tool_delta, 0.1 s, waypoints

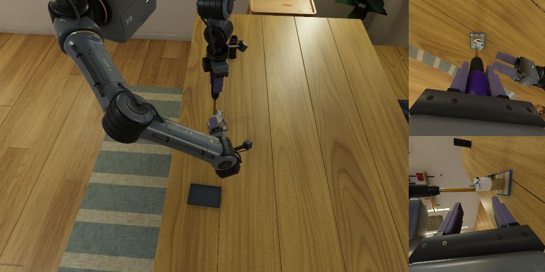R 42 808 614, -13 31 94, 31 92 -26, 60. L 40 672 697, 0 100 0, 25 0 -97, 35. Base. Camera 918, 0 81 58, 100 0 0

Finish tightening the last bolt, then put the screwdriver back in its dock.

R500500500500500500500 L500500504499500501491 B500500500
